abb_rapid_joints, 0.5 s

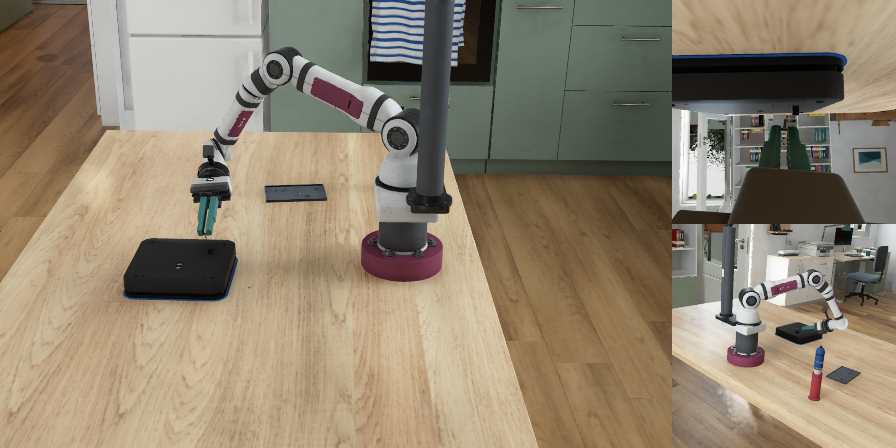R joints 29 66 81 22 103 3, 410 -1 75, 1 93 -38, -99 6 11, 6. Camera 144 1802 893, 0 -91 -41, -100 0 1
MoveAbsJ [28.9,66.0,80.9,22.2,103.2,3.4], vmax, fine, tool0;
g_MoveTo 6.2;

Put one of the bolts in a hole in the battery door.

MoveAbsJ [26.7,70.7,79.5,26.8,106.1,-6.6], vmax, fine, tool0;
g_MoveTo 0.0;
